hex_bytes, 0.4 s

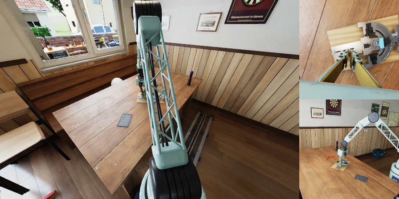R -69 656 948, 1 99 12, 92 4 -39, 6. Base. Head -56 37. Camera 1456, 0 60 80, 100 0 0

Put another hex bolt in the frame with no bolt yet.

800800800800800800E20800800800800800
